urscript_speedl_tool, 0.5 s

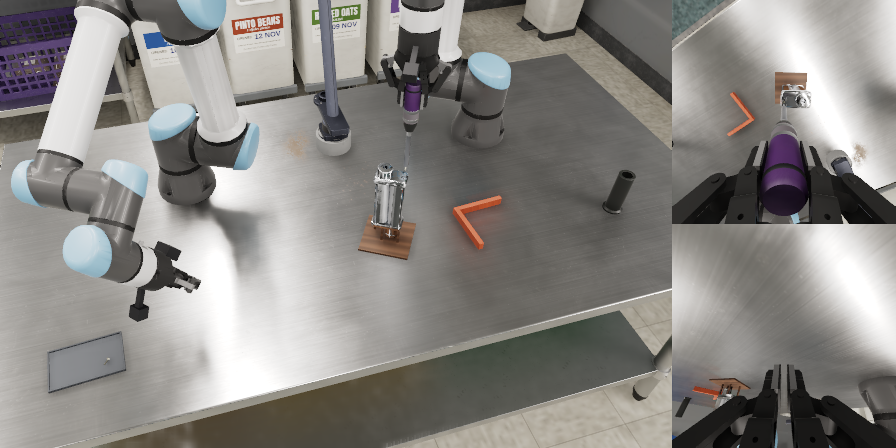R -301 920 732, 35 83 43, -84 8 54, 6. L 147 643 971, 0 100 0, -97 0 24, 32. Camera 1043, 0 72 70, 100 1 0

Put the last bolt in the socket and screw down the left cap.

speedl(in_tool([0.198, 0.088, -0.044, -0.10, 0.56, -0.09]), a=5) # right
rq_move(231) # right
speedl(in_tool([0.000, 0.000, 0.009, 0.00, 0.00, 0.00]), a=5) # left
rq_move(190) # left
